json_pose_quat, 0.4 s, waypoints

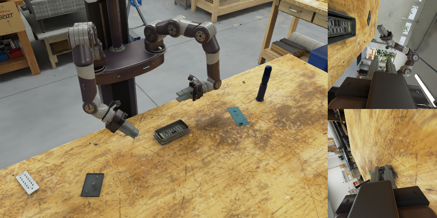R 502 -192 900, 55 57 -60, -34 -50 -79, 16. L 425 104 932, 1 -100 0, 3 0 100, 24. Base. Camera 1296 -536 1767, -65 41 -65, 53 85 0
{"right": {"position": [0.502, -0.192, 0.900], "rotation": [0.403, -0.846, 0.293, -0.188], "gripper": 0.016}, "left": {"position": [0.425, 0.104, 0.932], "rotation": [0.708, 0.706, 0.012, -0.008], "gripper": 0.024}, "base": [0.000, 0.000, 0.000]}

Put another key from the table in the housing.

{"right": {"position": [0.474, -0.118, 0.913], "rotation": [0.509, -0.841, 0.094, -0.155], "gripper": 0.000}, "left": {"position": [0.426, 0.094, 0.933], "rotation": [0.687, 0.688, 0.167, -0.163]}}
